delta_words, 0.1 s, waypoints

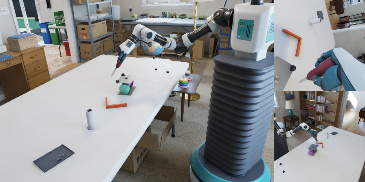R -115 435 1396, -49 83 28, -43 5 -90, 22, tips 15 29 124, 24 65 125, 6 68 125, -10 43 56, -22 42 51. Base. Camera 682, -2 43 90, 100 4 0

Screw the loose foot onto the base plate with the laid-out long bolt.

R left 2 up 14 away 16 tipnear 5 cw 12 tipright 3 close 15t500517495i499492498m500489496r500500500l500500500 B500500500
